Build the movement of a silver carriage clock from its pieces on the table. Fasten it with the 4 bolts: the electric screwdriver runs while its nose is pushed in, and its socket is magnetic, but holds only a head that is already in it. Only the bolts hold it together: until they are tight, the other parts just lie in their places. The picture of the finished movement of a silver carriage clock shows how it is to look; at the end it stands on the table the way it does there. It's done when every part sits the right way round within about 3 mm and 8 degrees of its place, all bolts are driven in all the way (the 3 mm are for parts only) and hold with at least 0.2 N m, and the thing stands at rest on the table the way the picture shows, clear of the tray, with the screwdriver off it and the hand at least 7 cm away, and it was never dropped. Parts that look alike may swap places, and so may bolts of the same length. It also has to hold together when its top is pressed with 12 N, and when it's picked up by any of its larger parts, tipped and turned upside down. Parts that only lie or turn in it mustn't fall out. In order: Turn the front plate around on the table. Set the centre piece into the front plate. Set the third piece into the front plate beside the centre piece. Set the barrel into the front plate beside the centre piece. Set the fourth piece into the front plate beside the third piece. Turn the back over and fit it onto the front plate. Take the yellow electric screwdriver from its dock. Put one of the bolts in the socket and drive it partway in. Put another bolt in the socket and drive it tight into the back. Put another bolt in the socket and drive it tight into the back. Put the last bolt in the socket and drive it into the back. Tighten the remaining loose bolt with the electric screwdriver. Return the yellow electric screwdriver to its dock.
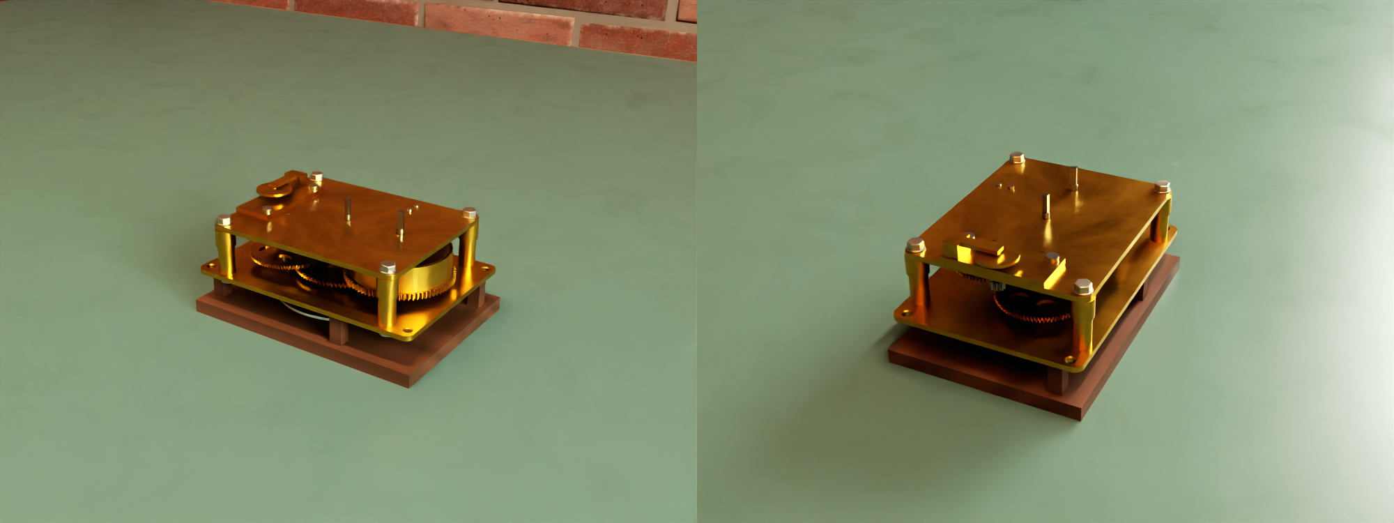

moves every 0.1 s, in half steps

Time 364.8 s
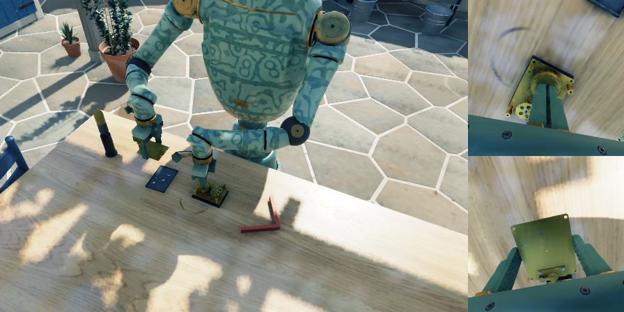C546 R432713461499600499540501592073e415672529 L478734438499600500516500599003e551670442

L504502500
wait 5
L503504501
hold
hold
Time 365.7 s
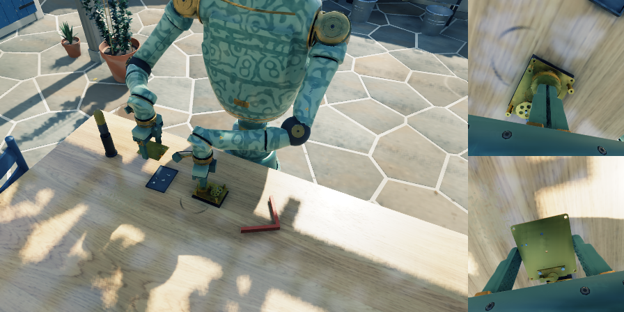C546 R432713461499600499540502592073e415672529 L478734438499600500516500599003e551671442

L503506501
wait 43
L501504502
L501504502500498500500
L499502503
hold
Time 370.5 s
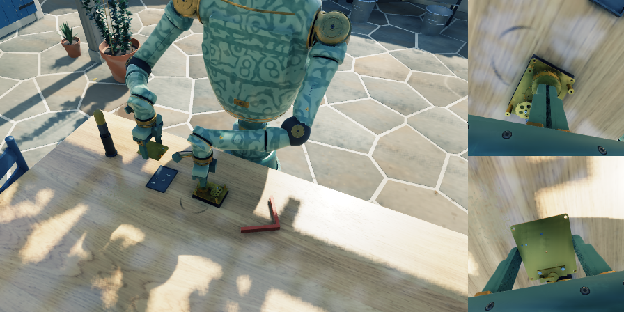C546 R432713461499600499540501592073e415672529 L478734438499600500516500599003e551671442

hold
L501502502
hold
L503504501
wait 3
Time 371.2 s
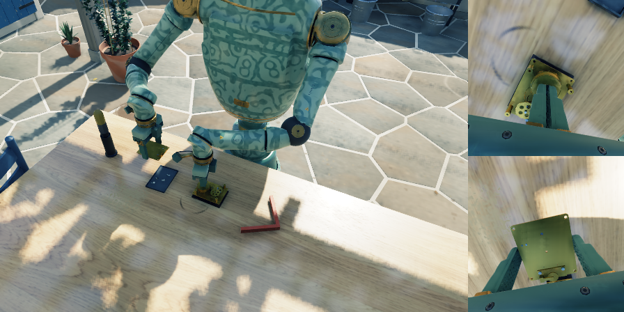C546 R432713461499600499540502592073e415672529 L478734438499600500516500599003e551671442

L504504498
L504504500
L503504501500500500500
hold
hold
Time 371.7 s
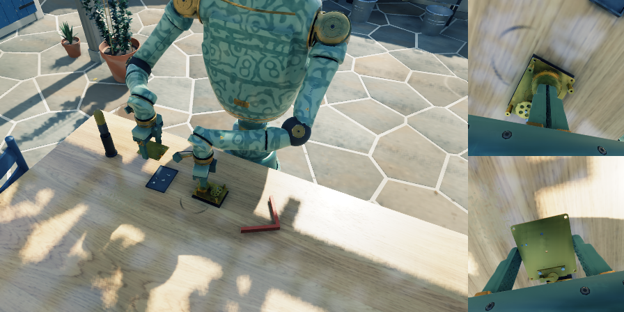C546 R432713461499600499540501592073e415672529 L479734438498600500516500599003e551671442

hold
hold
hold
L503506501
hold
L500506500
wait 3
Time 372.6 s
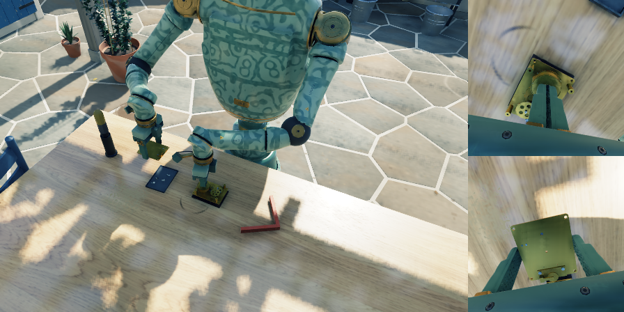C546 R432713461499600499540502592073e415672529 L478734438499600500516500599003e551671442

hold
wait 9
L503506501
hold
hold
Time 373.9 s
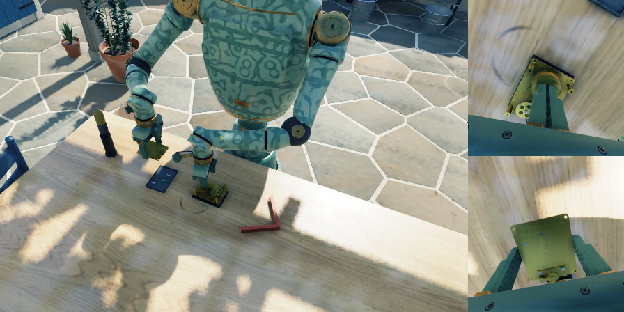C546 R432713461499600499540502592073e415672529 L478734438498600500516500599003e551671442

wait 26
L501504502500500500500
hold
L499502503500498500500
hold
L501502502
hold
hold
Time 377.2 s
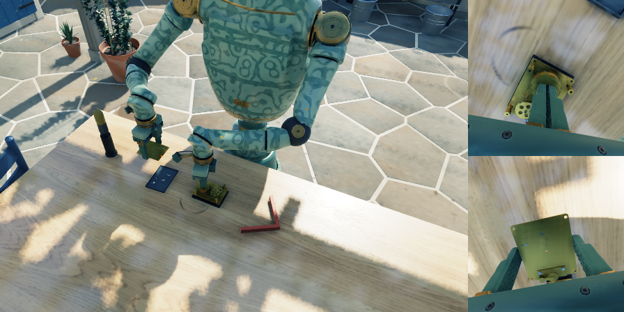C546 R432713461499600499540501592073e415672529 L478734438498600500515501599003e551671442

L503504501
hold
hold
L504504500
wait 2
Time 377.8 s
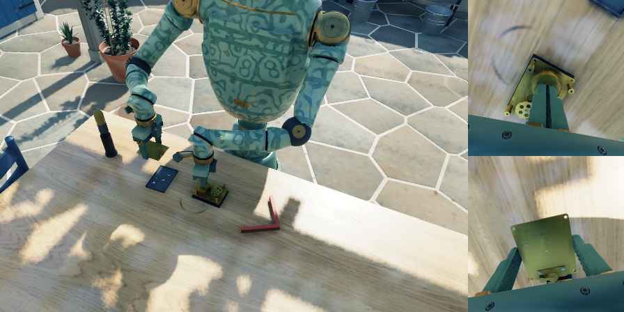C546 R432713461499600499540501592073e415672529 L479734438498600500515501599003e552671442

hold
hold
hold
hold
hold
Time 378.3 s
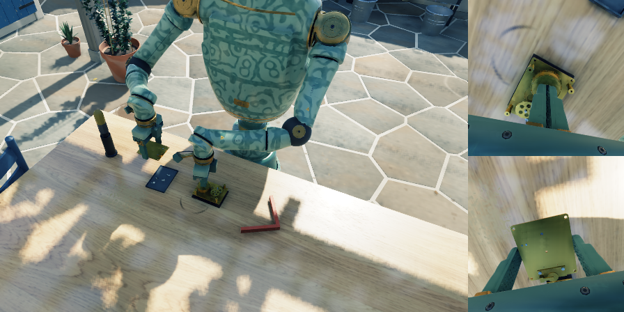C546 R432713461499600499540501592073e415672529 L479734438498600500515501599003e552671442

L501506502
hold
hold
L501508502
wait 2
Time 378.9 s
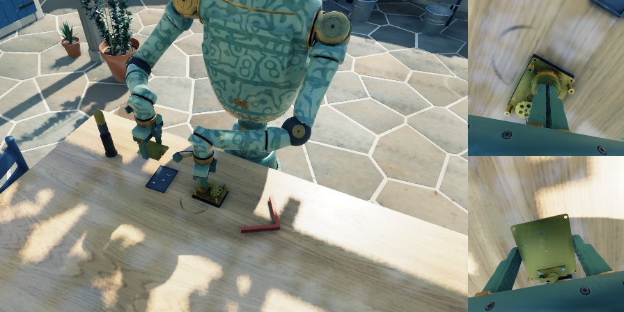C546 R432713461499600499540502592073e415672529 L479734438498600500515501599003e551671442

hold
hold
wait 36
L501506502
hold
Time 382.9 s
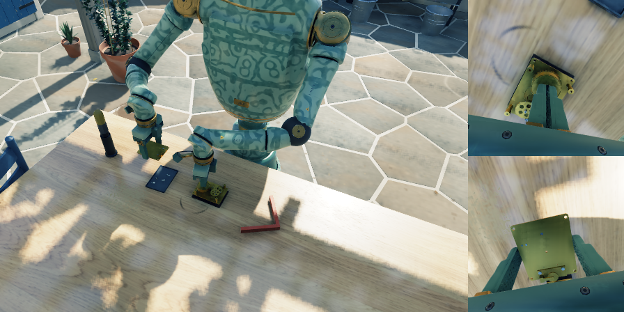C546 R432713461499600499540502592073e415672529 L479734438498600500515501599003e551671442

L501504502501498502500
L499504503
hold
hold
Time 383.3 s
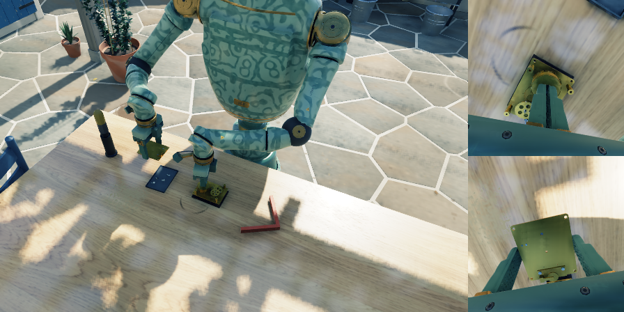C546 R432713461499600499540502592073e415672529 L478734438498600500514501599003e552671442

hold
L503504501
hold
hold
hold
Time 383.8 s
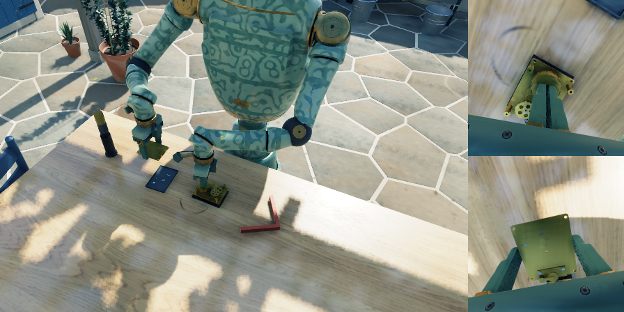C546 R432713461499600499540502592073e415672529 L478734438497600500514501599003e552671442

L504504500
hold
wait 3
L501504502
hold
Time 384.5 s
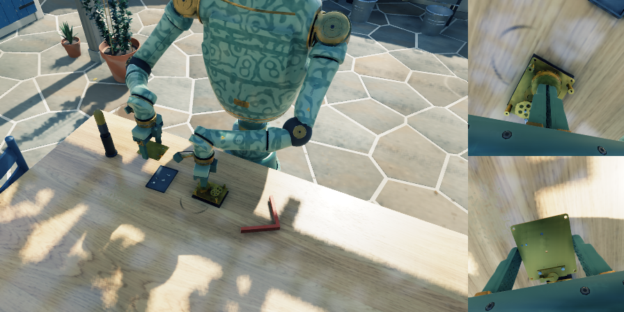C546 R432713461499600499540502592073e415672529 L479734438497600500514501599003e552671442

hold
L501506502
hold
hold
L500508500
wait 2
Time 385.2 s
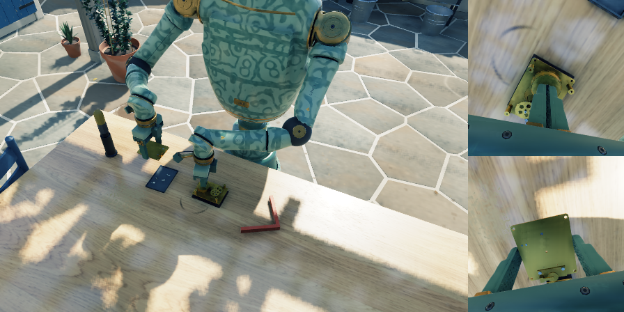C546 R432713461499600499540502592073e415672529 L479734438497600500514501599003e552671442

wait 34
L503508501
hold
hold
hold
L501506502
L499504503
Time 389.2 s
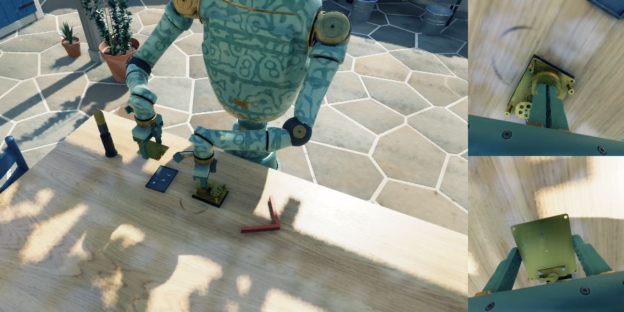C546 R432713461499600499540502592073e415672529 L478734438497600500514501599003e552671442

L499504503500498500500
L497502503
hold
hold
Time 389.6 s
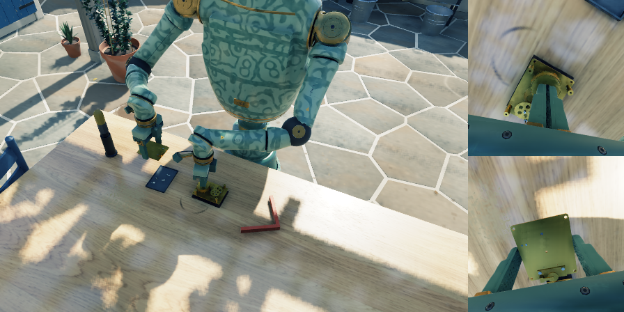C546 R432713461499600499540501592073e415672529 L478734438497600500513501599003e552671442

L503504501
hold
hold
L504504498
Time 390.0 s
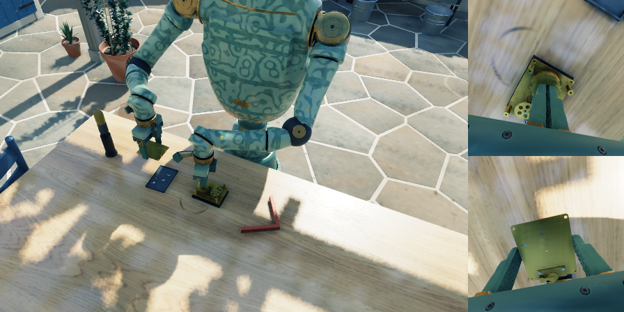C546 R432713461499600499540502592073e415672529 L478734438497600500513501599003e552671442

hold
hold
hold
L503504501
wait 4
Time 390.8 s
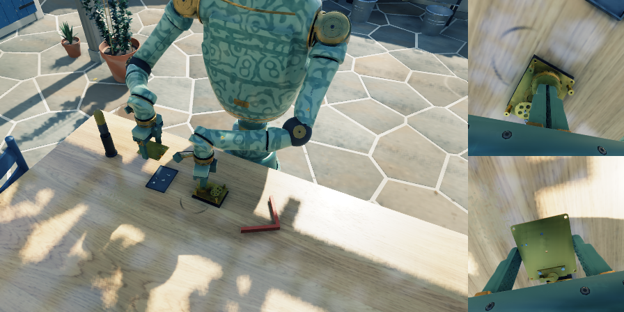C546 R432713461499600499540501592073e415672529 L478734438497600500513501599003e552671442

L503506501
hold
L504508500
hold
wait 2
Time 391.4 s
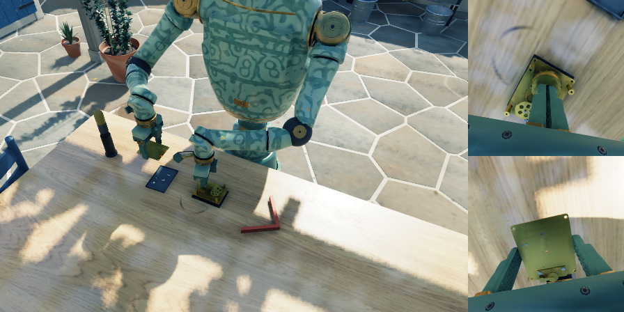C546 R432713461499600499540502592073e415672529 L478734438497600500513501599003e552671442

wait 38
L503506501
hold
L501504502
hold
L499502503500498500500
hold
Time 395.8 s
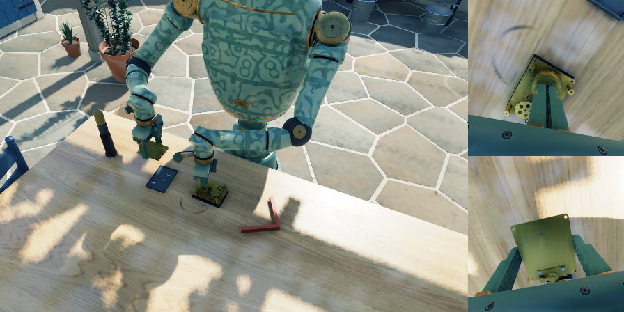C546 R432713461499600499540501592073e415672529 L478734438497600499512501599003e552671442

hold
L500502500
hold
L502502499
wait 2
L503504501
hold
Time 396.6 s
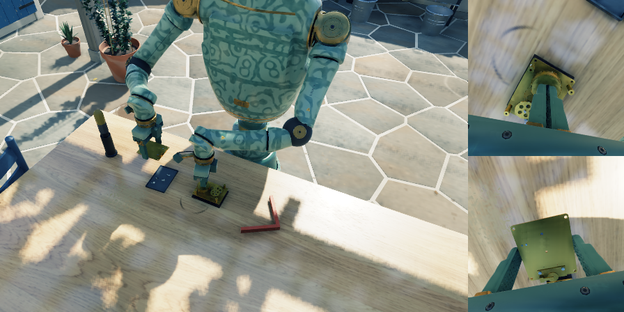C546 R432713461499600499540502592073e415672529 L478734438496600500512501599003e552671442

hold
hold
hold
hold
hold
hold
L503506501
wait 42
L501504502
hold
L499504503500498500500
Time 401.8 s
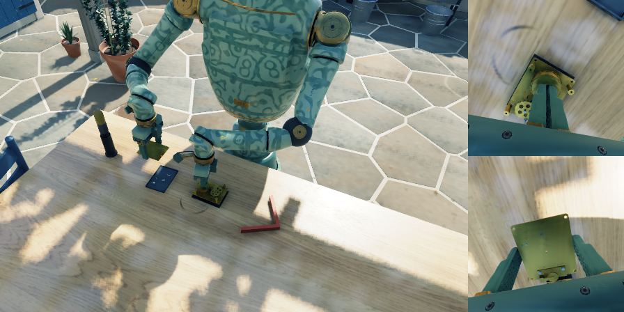C546 R432713461499600499540501592073e415672529 L479734438497600499512501599003e552671442

L499502503
hold
L499502503502498499500
L501504502
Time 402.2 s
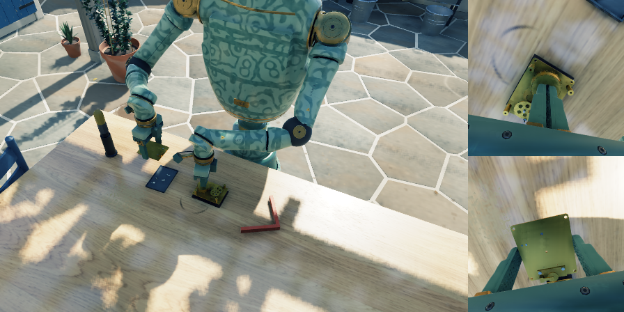C546 R432713461499600499540501592073e415672529 L478734438497600500511501599003e552671442

hold
hold
L503504501
hold
L503504501500500500500
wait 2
L503504501
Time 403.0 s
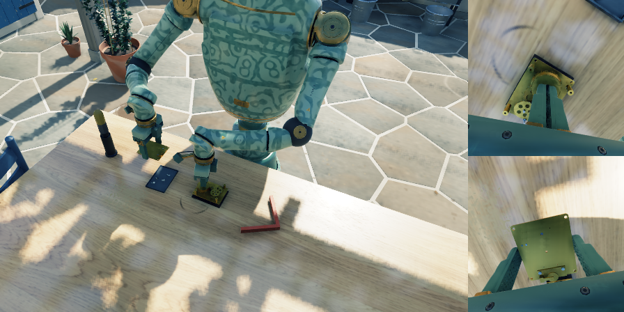C546 R432713461499600499540501592073e415672529 L478734438496600500510501599003e553671442

hold
hold
hold
L503506501
hold
hold
L503508501
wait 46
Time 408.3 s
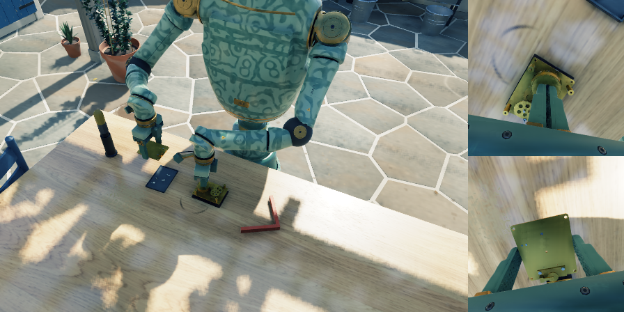C546 R432713461499600499540502592073e415672529 L479734438496600500510501599003e553671442

hold
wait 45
R502498495497500497500
R503498488492500493500 L503506501
R504496476485500482500 L503504501
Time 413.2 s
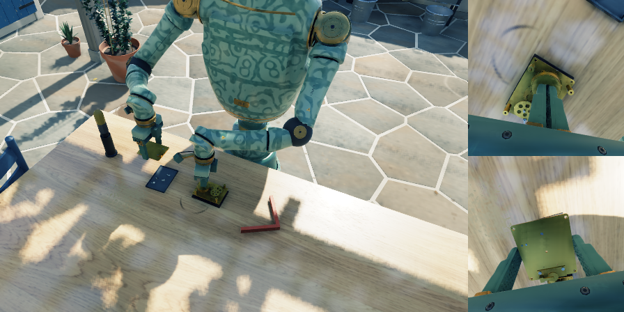C546 R432713459502600496540503592073e415673529 L479734438496600500510501599003e553671442

R508494464477500473500 L502502499
R511490451468500464500 L500500500
R513488441462500456500e534528517 L500498500
R515486436458500451500 L499496503500498500500
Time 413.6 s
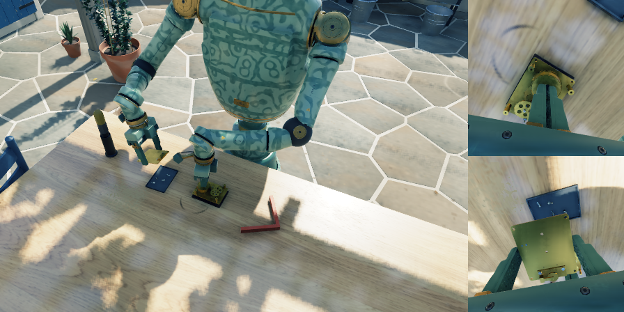C546 R434712451522595479541510591073e420677532 L479734438497600500510500599003e552671442

R514484434456502452500
R512482440460502457500 L499496503
R509482448465500461500 L498496501500498500500
R508488464474500472500e530516484
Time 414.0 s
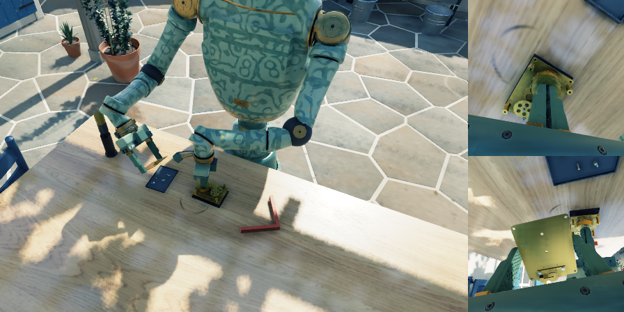C546 R437709437554570453547522586073e427681530 L478733438497600500509500600003e552671442

R505492478483502481500 L498498501
R503494488491502491500
hold
R502498499
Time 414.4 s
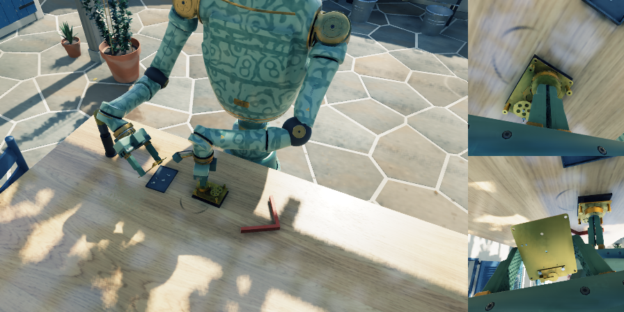C546 R438708433559561447550524583073e430683529 L478733438497600500509500600003e552671442

hold
hold
hold
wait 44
L501500502499500498500
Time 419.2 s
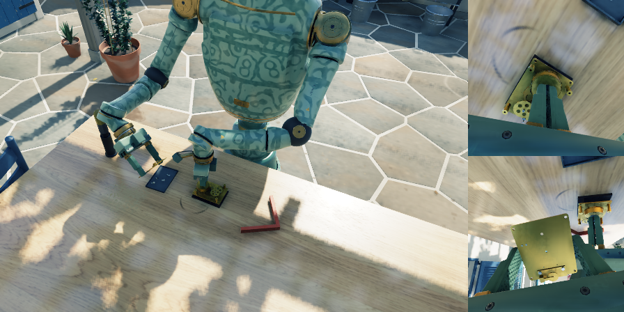C546 R438708433559561447550524583073e430683529 L478733438497600500509500600003e552671442

L501500502498500496500
L500502500498500496500
L500502500498500496500
L503502501
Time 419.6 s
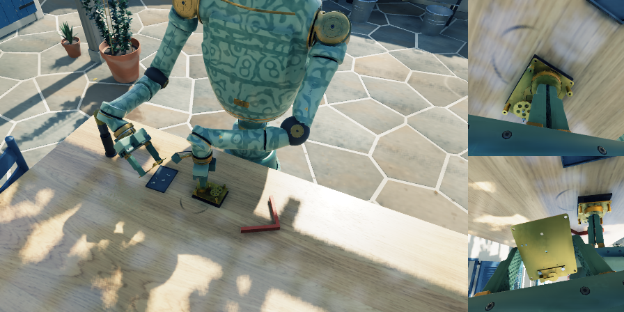C546 R438708433559561447550524583073e430683529 L478734438499600499509501600003e550671443

L503502501
hold
hold
L502502499
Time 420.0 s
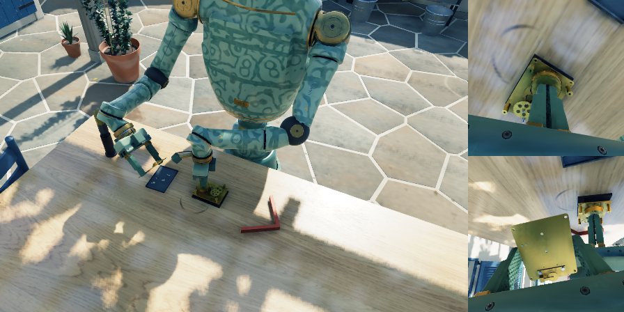C546 R438708433559561447550524583073e430683529 L478734438499600499509501600003e550671443

L504502500
hold
hold
L504504498
